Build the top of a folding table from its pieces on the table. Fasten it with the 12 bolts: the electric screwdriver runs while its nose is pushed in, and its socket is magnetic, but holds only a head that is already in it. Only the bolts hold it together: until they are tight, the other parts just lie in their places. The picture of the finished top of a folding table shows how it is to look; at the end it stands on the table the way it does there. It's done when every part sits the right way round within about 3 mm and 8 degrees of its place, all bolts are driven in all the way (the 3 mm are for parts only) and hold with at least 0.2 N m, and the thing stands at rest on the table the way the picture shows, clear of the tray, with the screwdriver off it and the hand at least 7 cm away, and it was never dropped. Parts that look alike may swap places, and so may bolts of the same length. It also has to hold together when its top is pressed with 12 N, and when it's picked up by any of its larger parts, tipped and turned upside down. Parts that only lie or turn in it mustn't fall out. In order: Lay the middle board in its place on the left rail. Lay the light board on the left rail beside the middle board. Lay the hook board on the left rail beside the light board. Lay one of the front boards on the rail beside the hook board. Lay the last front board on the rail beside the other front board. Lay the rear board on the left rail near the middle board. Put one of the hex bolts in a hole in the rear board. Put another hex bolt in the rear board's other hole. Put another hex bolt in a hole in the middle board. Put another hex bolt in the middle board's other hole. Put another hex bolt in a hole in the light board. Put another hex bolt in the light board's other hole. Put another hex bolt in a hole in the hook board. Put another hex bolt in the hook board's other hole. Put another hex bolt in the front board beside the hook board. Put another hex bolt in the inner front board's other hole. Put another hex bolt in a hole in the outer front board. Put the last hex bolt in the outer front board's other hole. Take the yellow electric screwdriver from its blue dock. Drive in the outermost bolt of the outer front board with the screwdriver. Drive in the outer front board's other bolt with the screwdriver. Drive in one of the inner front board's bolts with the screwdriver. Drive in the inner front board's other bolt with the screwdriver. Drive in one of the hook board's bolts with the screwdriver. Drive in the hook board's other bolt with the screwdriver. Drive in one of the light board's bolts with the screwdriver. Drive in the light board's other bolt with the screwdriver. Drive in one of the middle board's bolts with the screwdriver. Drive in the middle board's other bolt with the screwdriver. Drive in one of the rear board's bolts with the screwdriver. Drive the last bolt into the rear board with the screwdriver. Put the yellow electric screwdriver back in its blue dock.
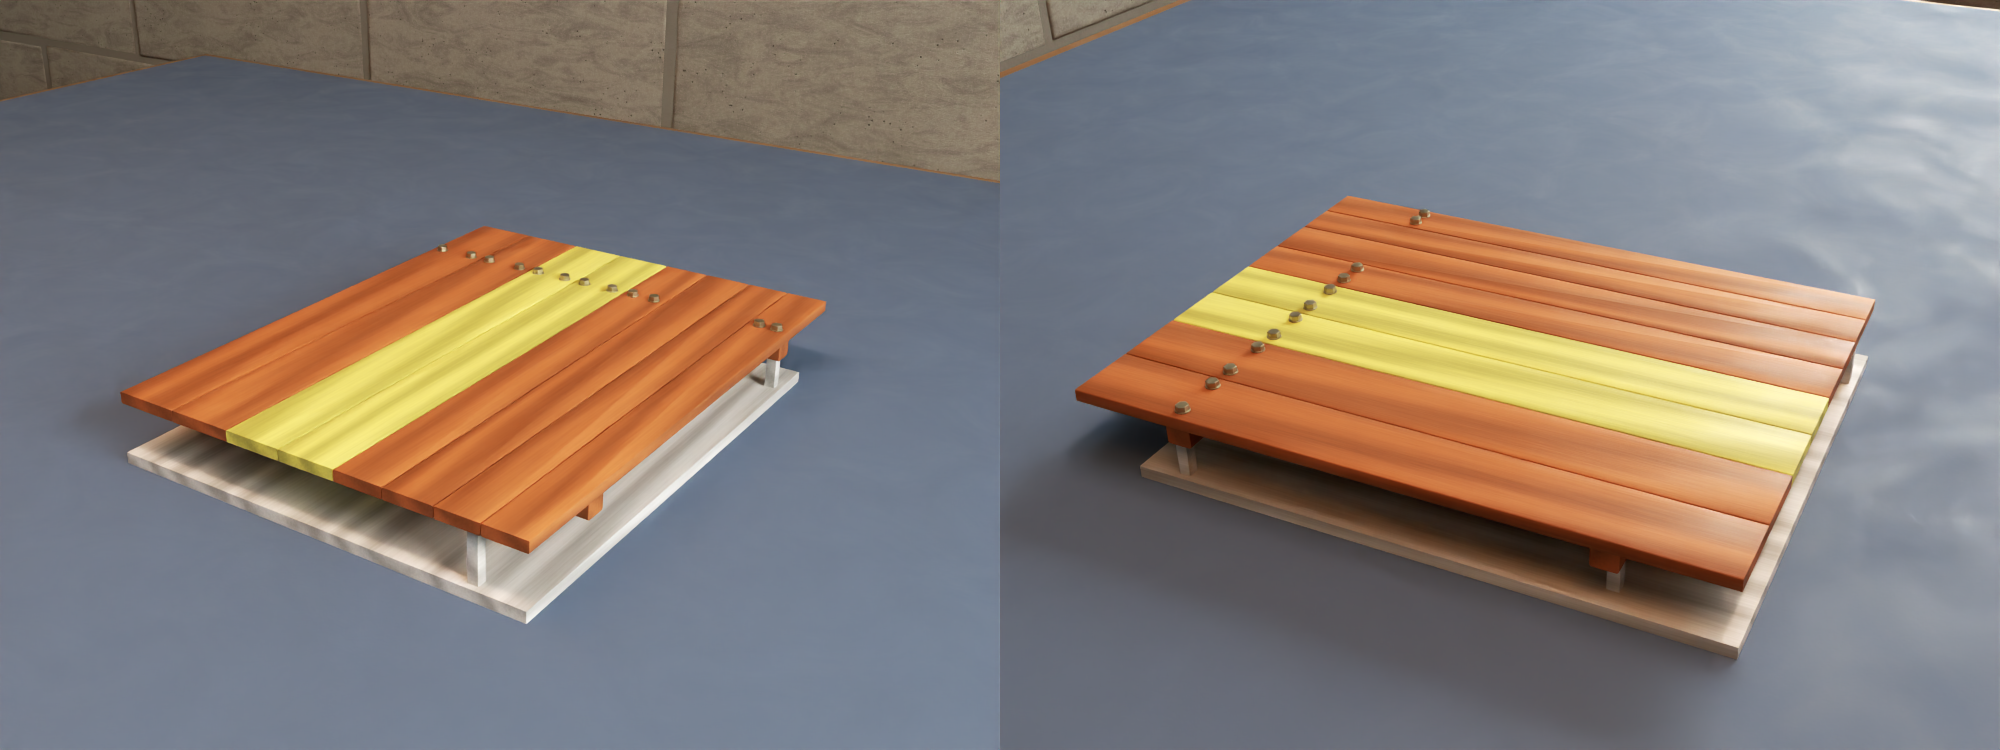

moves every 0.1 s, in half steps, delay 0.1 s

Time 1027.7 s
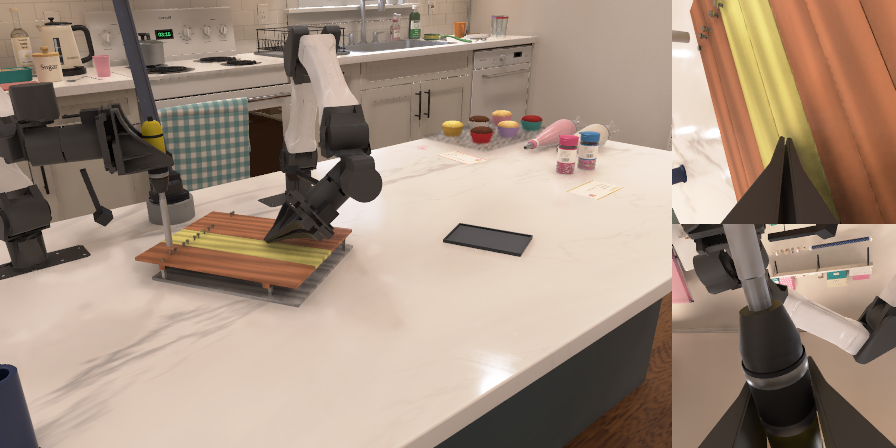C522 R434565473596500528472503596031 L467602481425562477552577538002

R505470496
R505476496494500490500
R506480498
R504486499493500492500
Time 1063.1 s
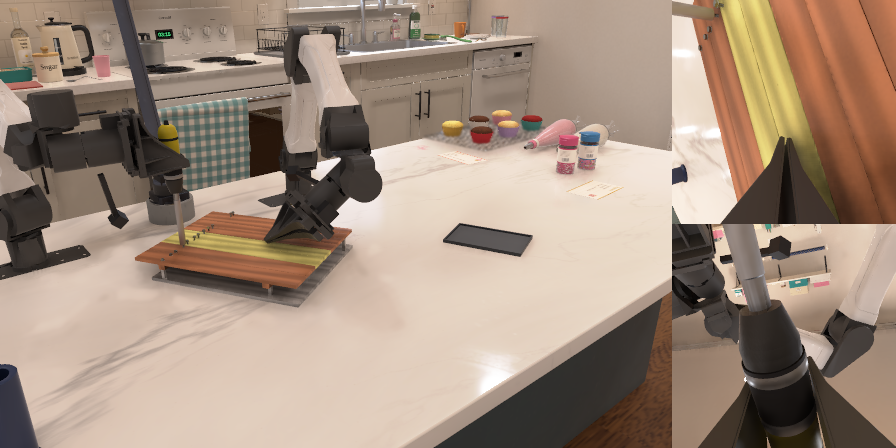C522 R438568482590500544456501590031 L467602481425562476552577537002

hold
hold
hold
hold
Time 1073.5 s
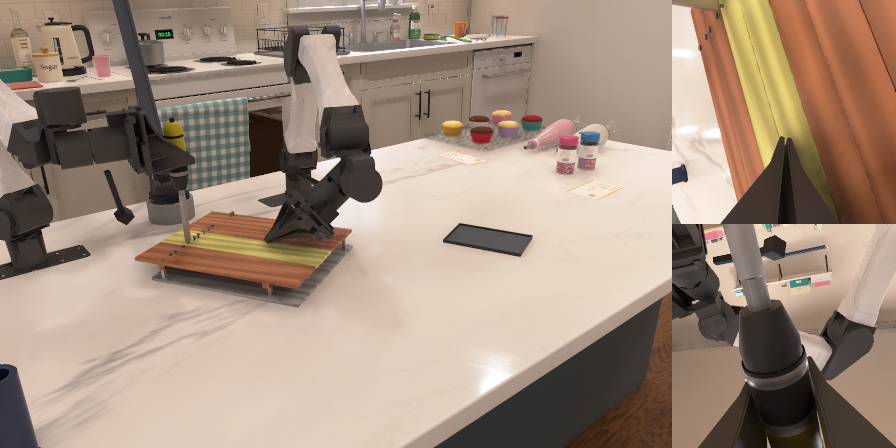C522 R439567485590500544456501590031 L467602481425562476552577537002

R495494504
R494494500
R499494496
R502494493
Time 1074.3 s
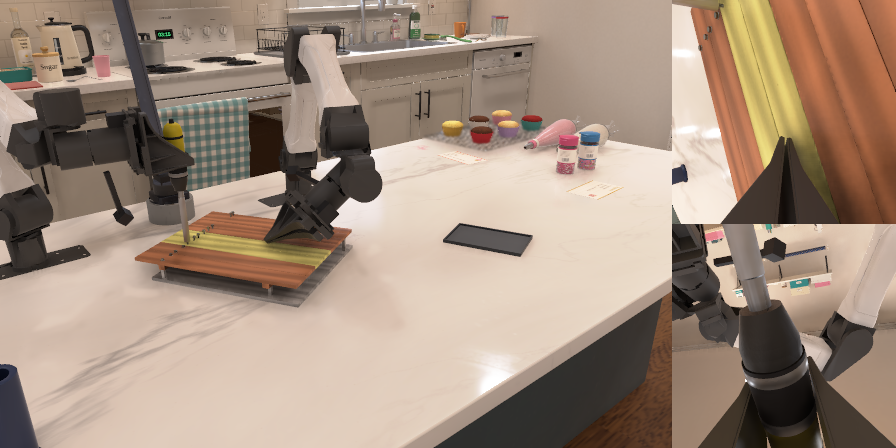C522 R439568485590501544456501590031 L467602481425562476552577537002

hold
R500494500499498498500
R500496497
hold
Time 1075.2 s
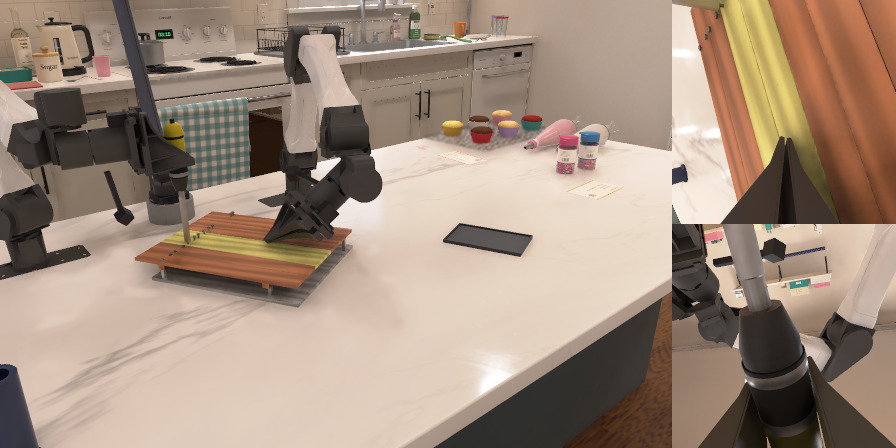C522 R439568485590501544456501590031 L467602481425562476552577537002

hold
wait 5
R500500500500500500500
R498506501501500502500
R497518500505500506500
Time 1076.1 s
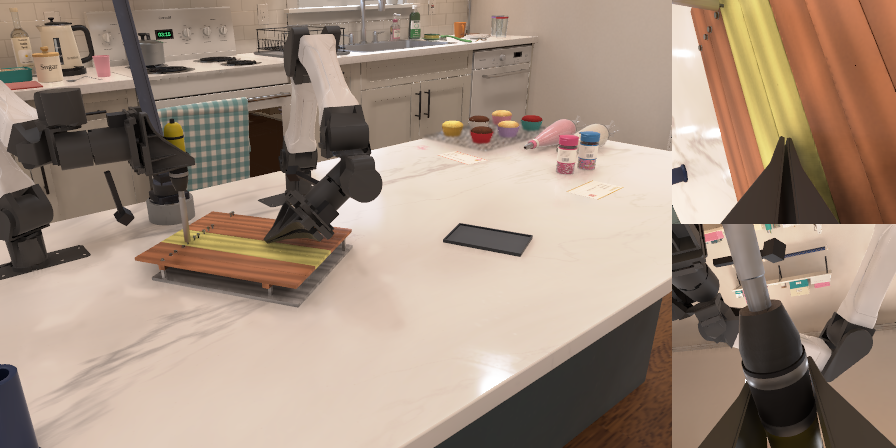C522 R439568486590501544456501590031 L467602481425562476552577537002

R493532501508500512500
R490548506510500518500
R485562510512500524500
R482572510515500527500
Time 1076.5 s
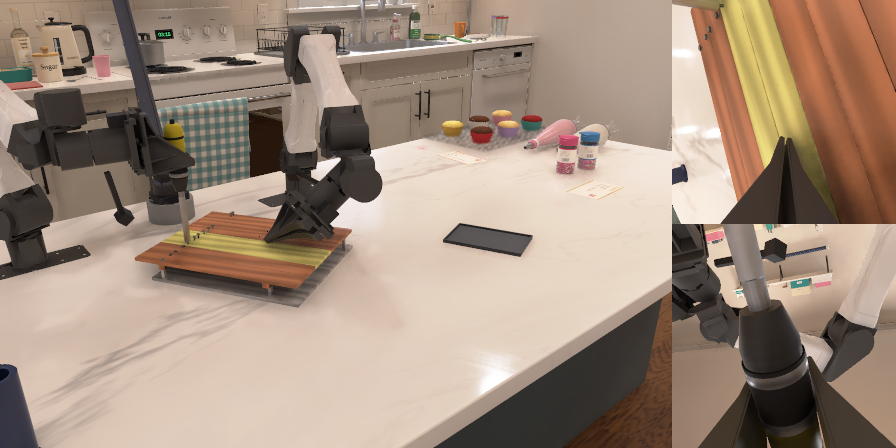C522 R439568485590501544456500590031 L467602481425562476552577537002

R481580511518500530500
R479580510519500531500
R479576510
R481578514
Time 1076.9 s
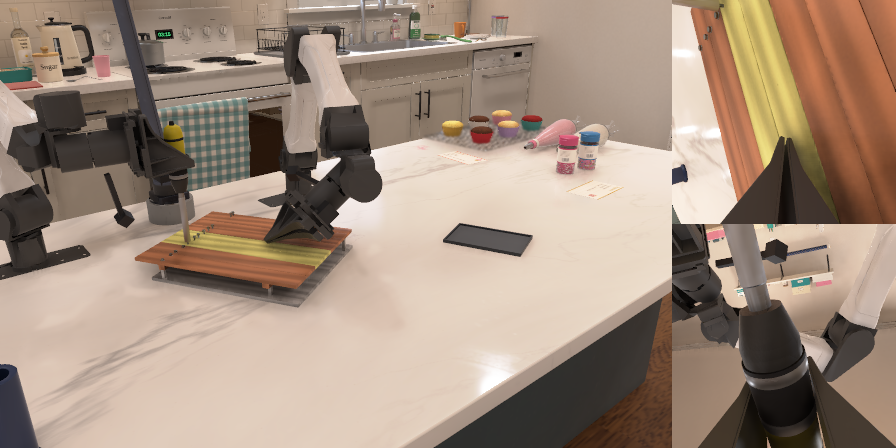C522 R439570485590501543457499590031 L467602481425562476552577537002

hold
hold
R478576511517498533500
hold
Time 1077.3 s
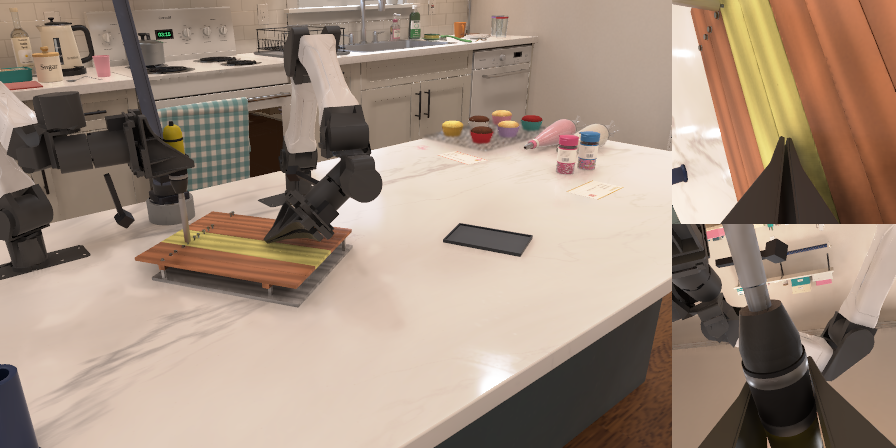C522 R439569485590500543457500590031 L467602481425562476552577537002

hold
hold
R482580513
hold
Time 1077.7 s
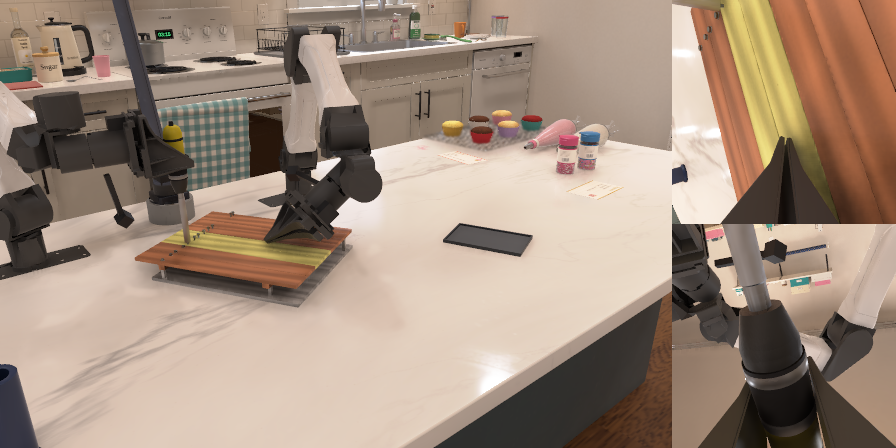C522 R439570485590501544456500590031 L467602481425562476552577537002

hold
hold
R481578511
R481580511
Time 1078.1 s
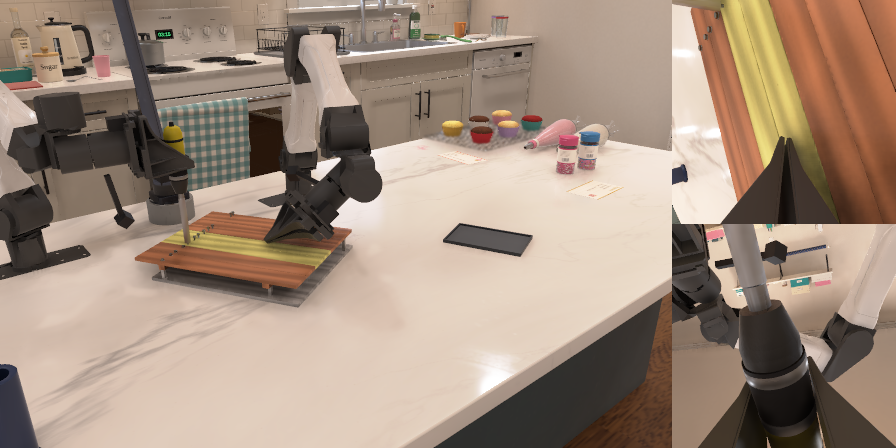C522 R439570485590501544456499590031 L467602481425562476552577537002

hold
hold
R479578513
hold
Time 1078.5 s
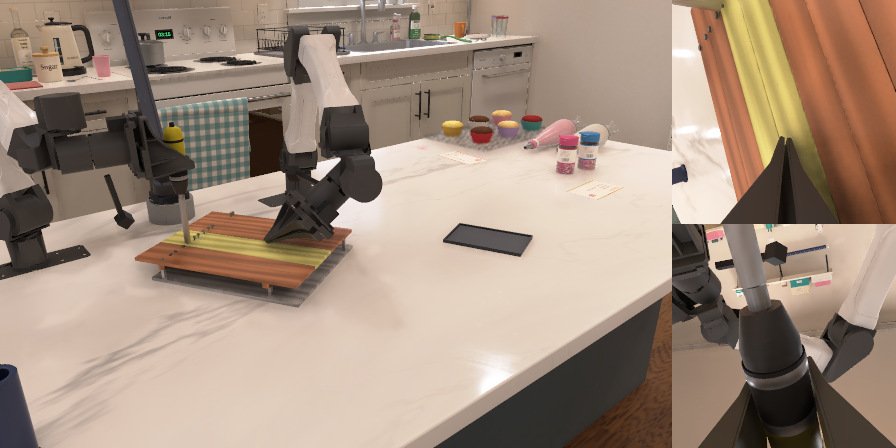C522 R439570485590501544456499590031 L467602481425562476552577537002

hold
hold
R481580511
hold
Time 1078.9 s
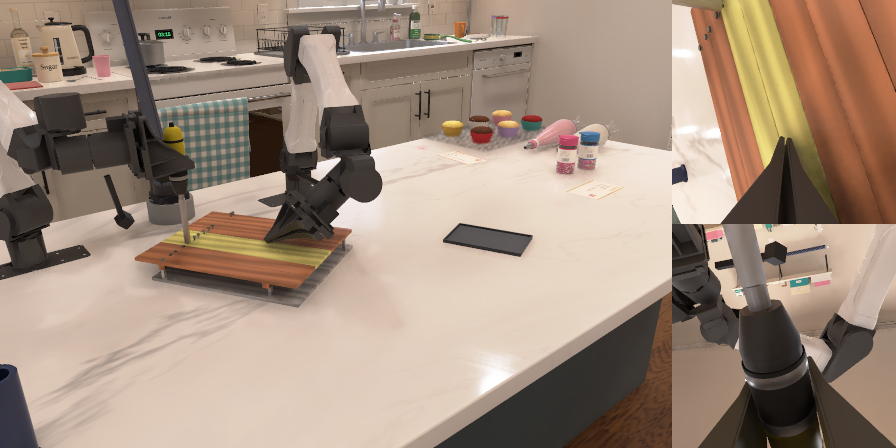C522 R439570485590501544456499590031 L467602481425562476552577537002

hold
R479578513
hold
hold
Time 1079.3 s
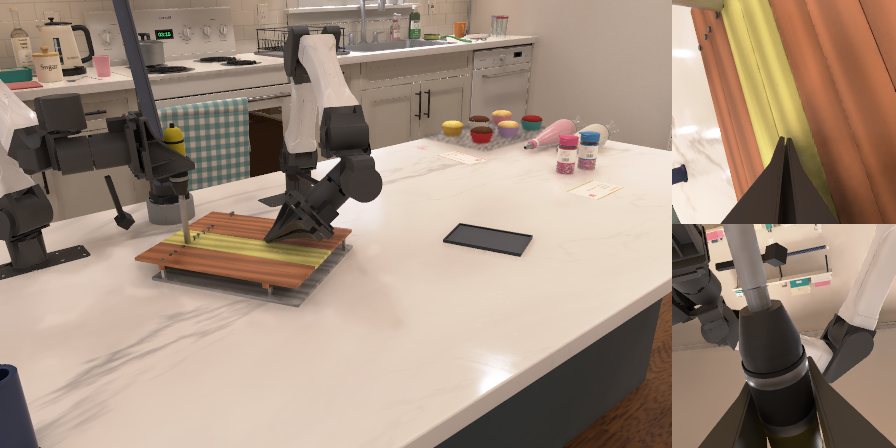C522 R439571485590501544456499590031 L467602481425562476552577537002

R479580513
R479580513
hold
hold
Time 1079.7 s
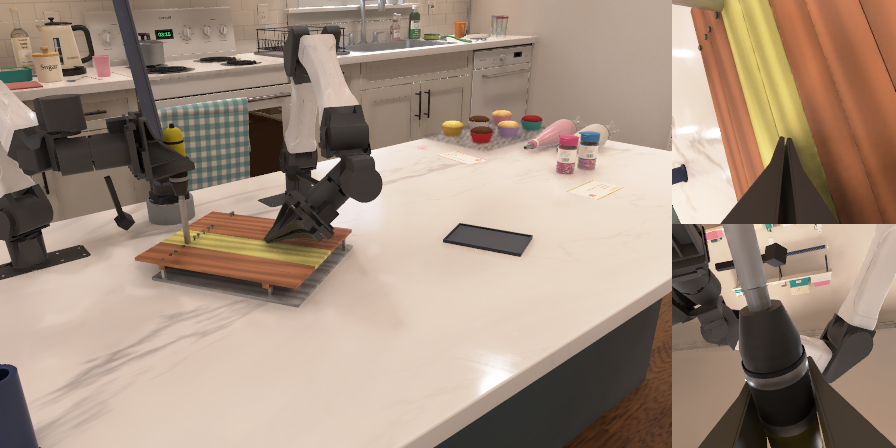C522 R439571485590501544456499590031 L467602481425562476552577537002

hold
hold
hold
hold
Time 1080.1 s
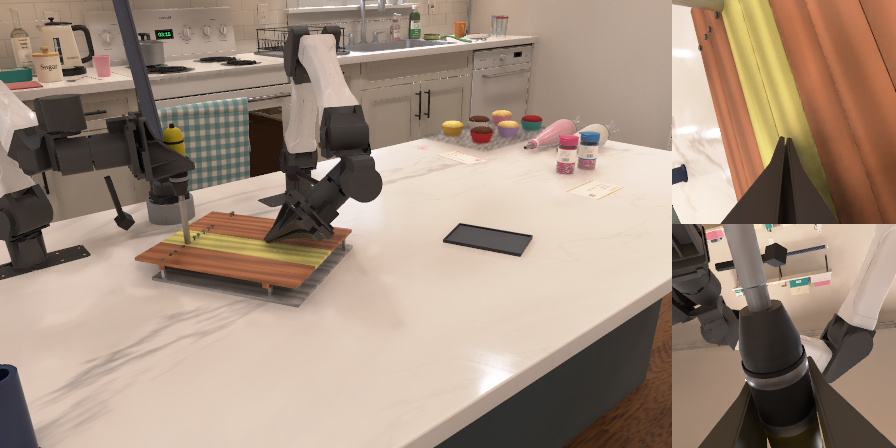C522 R439571485590501544456499590031 L467602481425562476552577537002

hold
hold
hold
hold
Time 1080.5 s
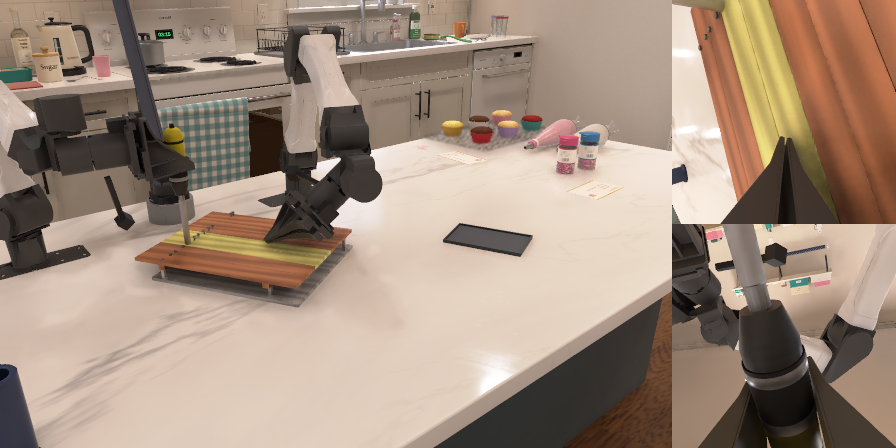C522 R439571485590501544456499590031 L467602481425562476552577537002

hold
hold
hold
hold
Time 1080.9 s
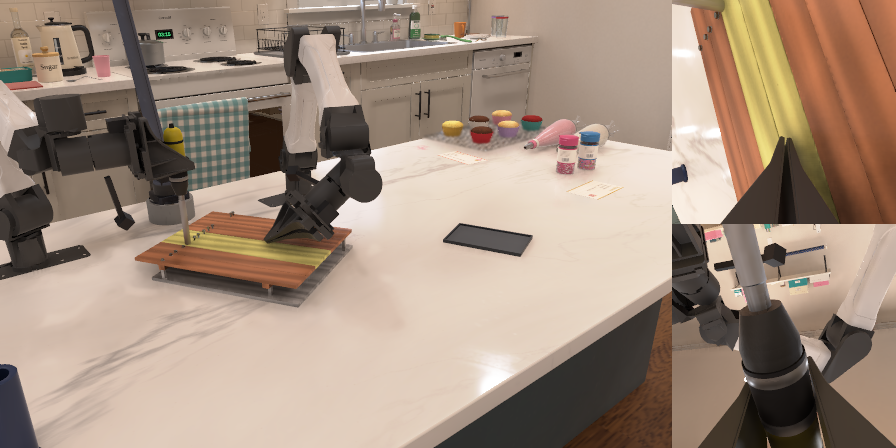C522 R439571485590501544456500590031 L467602481425562476552577537002

hold
hold
hold
hold
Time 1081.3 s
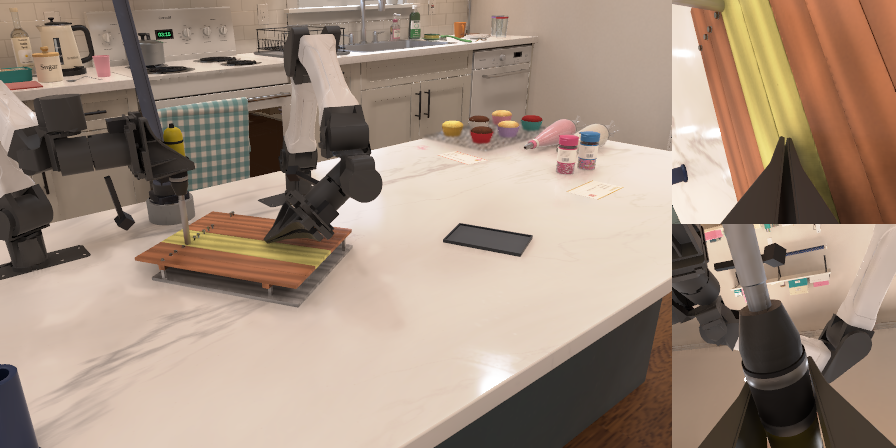C522 R439570486590500544456500590031 L467602481425562476552577537002

R482574510516502531500
R484562509515502527500
R488550505511500522500
R493528504507500515500
R497506503502500506500
R503486497497502497500
R507466499494500490500
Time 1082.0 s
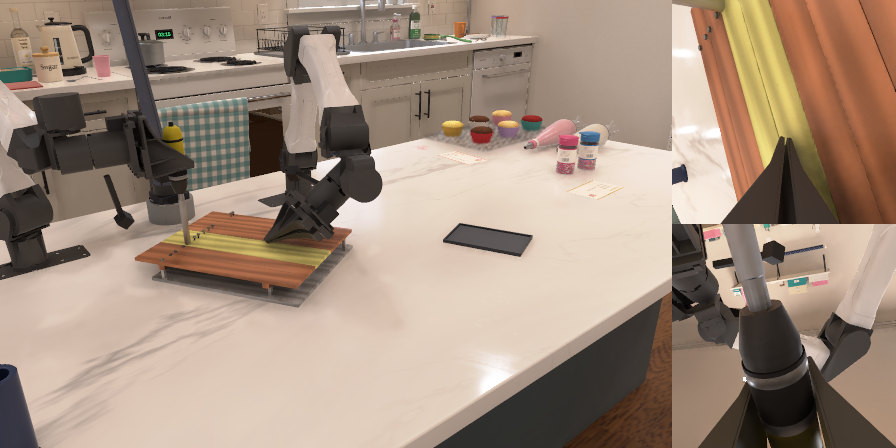C522 R439569485590500544456501590031 L467602481425562476552577537002

R507452496490502485500
R510438497487502479500
R509428495485500473500
R510418494482500470500
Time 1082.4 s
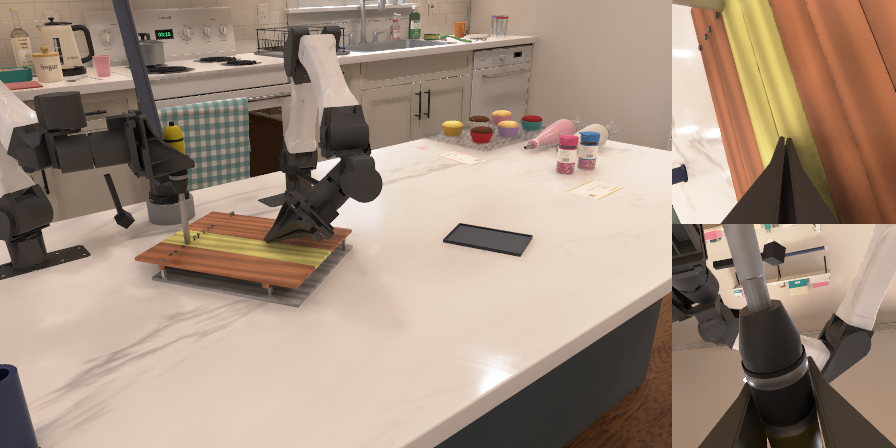C522 R439569486590500544456502590031 L467602481425562476552577537002

R509412495483500467500
R509416495
R507438499
R507454499490500485500
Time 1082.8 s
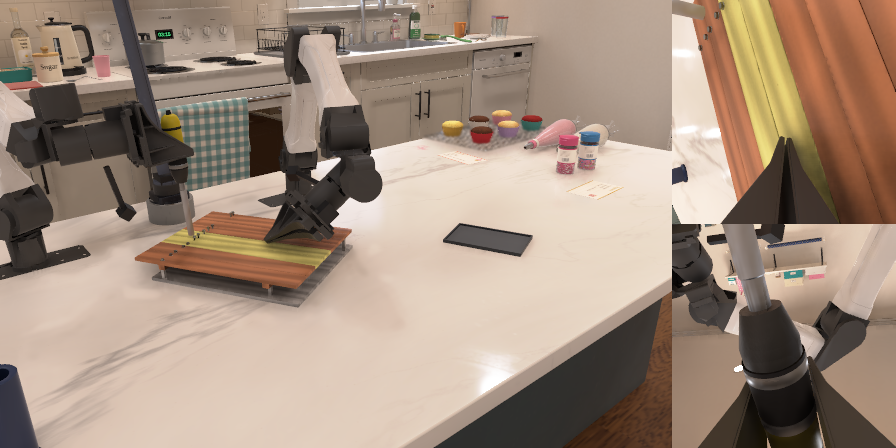C522 R440563485589495544456508589031 L467602481425562476552577537002

R505466506495502491500
R506474513498502494500
R507476518498502494500
R509476516498500494500
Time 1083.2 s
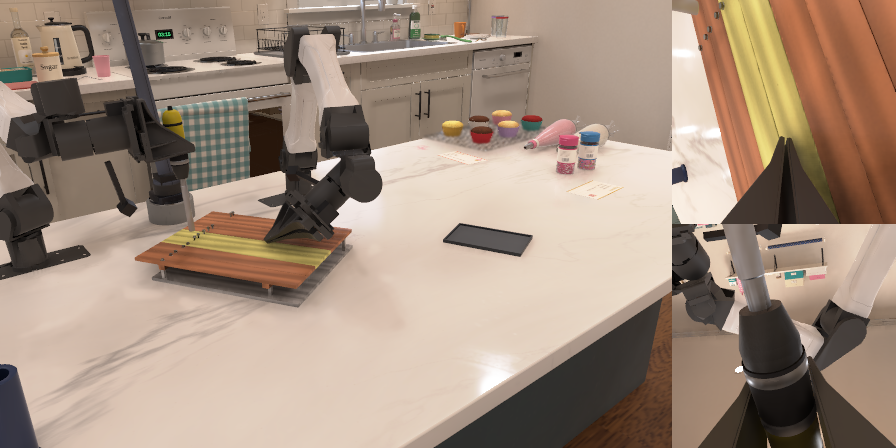C522 R440563487590497544456506590031 L467602481425562476552577537002

R509474511496500493500
R508470506
R508466501494502487500
hold
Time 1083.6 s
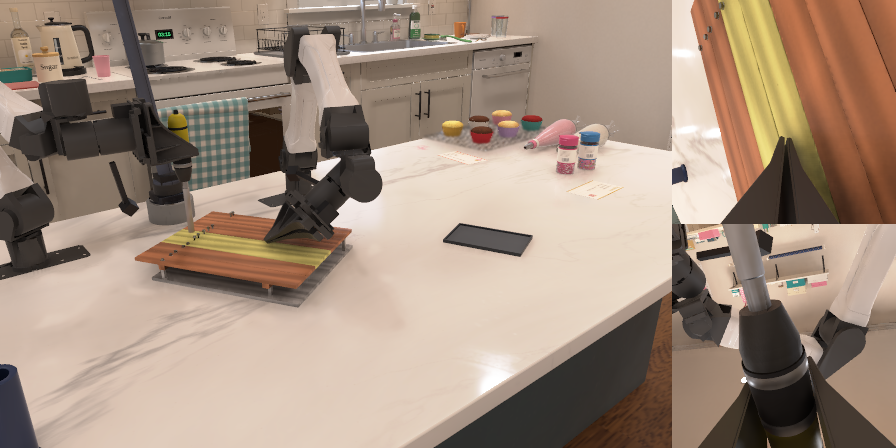C522 R440565490590500545455502590031 L467602481425562476552577537002

hold
hold
hold
hold
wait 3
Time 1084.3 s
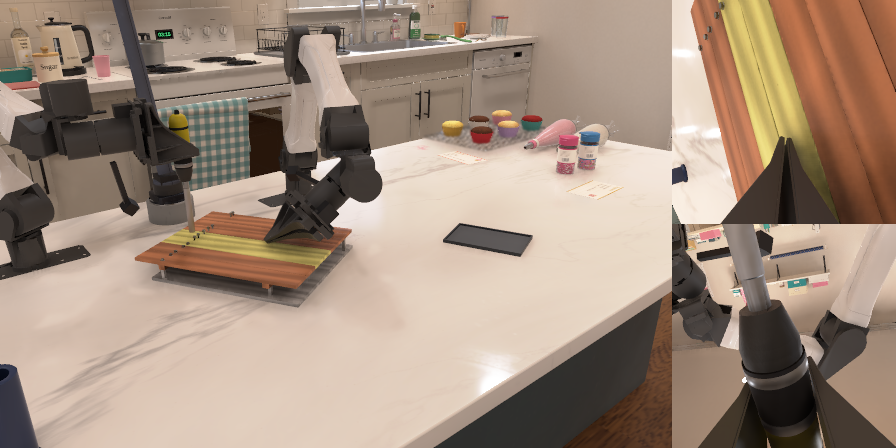C522 R441565490590500544456502590031 L467602481425562476552577537002

R506466498
R507472499495500488500
R509480498
R507484496497502490500
R506486498497502490500
R506486498497500490500
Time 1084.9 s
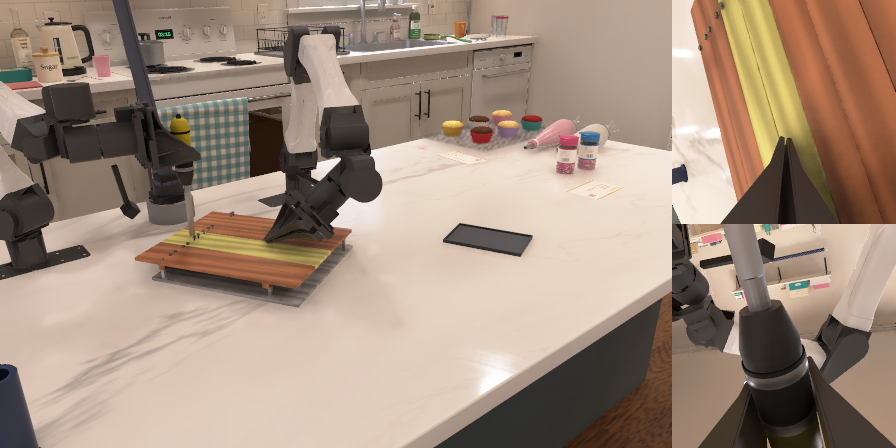C522 R441567490590502544456500590031 L467602481425562476552577537002

R503488497
R503490500498500494500
R503490500
R503486495
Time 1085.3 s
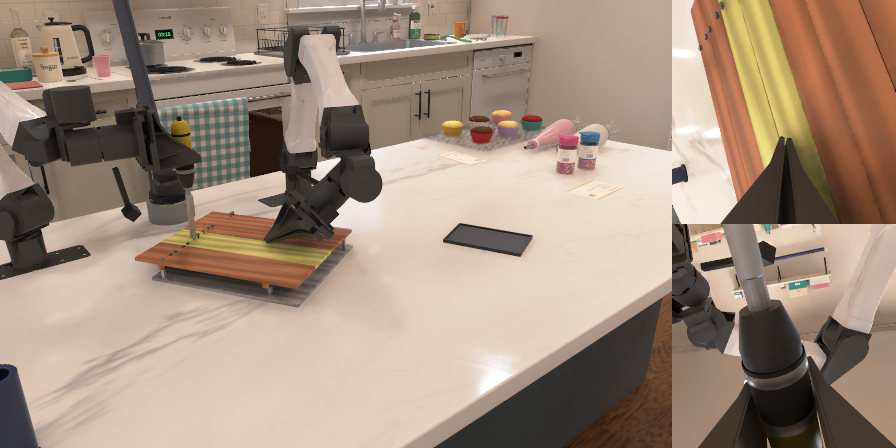C522 R441568490590501544456501590031 L467602481425562476552577537002

hold
R504486499499500496500
R504486502
R500486503
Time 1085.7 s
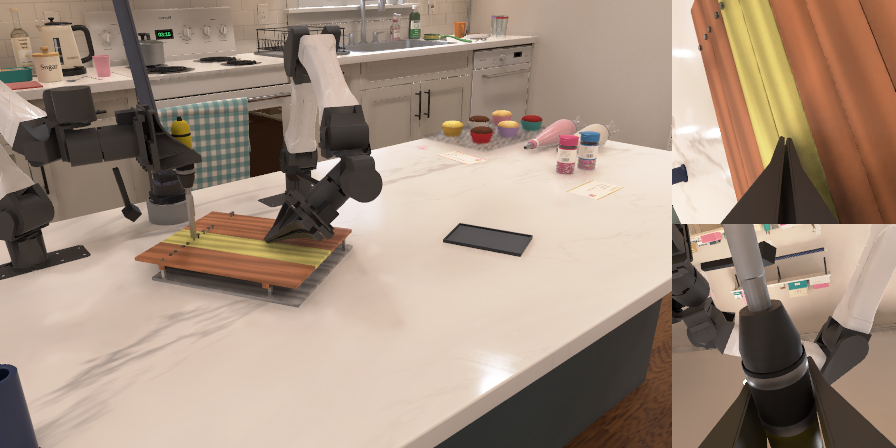C522 R441568490590501544456501590031 L467602481425562476552577537002

R494486502
R493486498
R496488495
R502490496
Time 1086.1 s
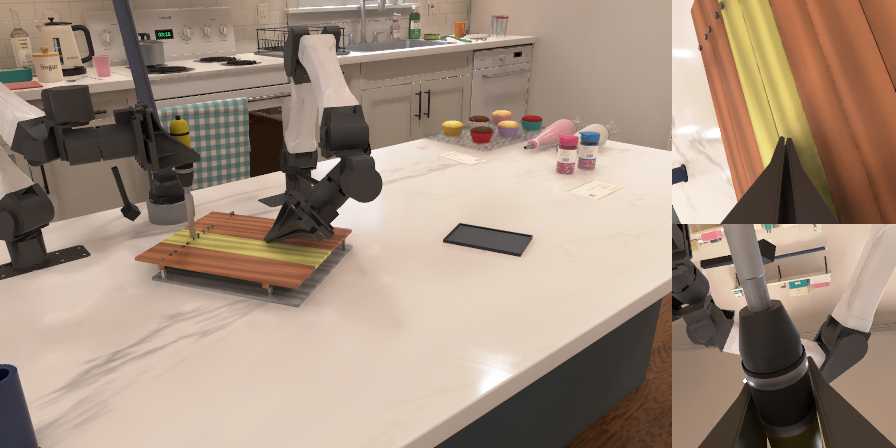C522 R441567490590501544456502590031 L467602481425562476552577537002

R506490495
R509490498
R505488503
R500486503
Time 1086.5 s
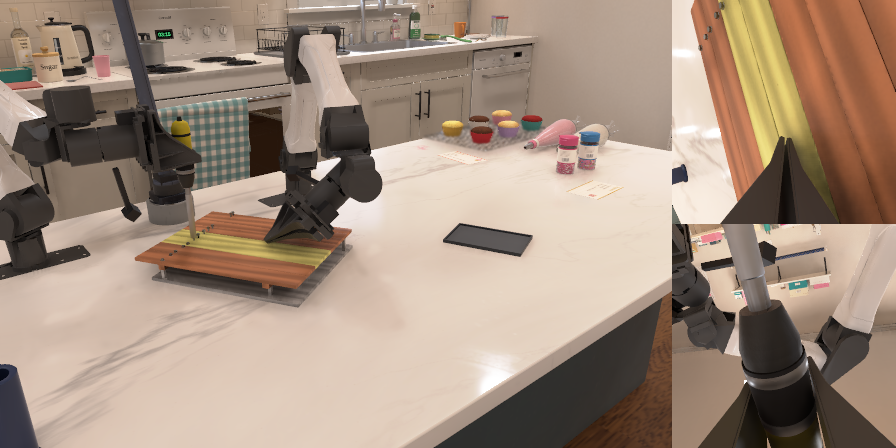C522 R441568490590501544456501590031 L467602481425562476552577537002

R497486503
R496486501
R497488497
hold
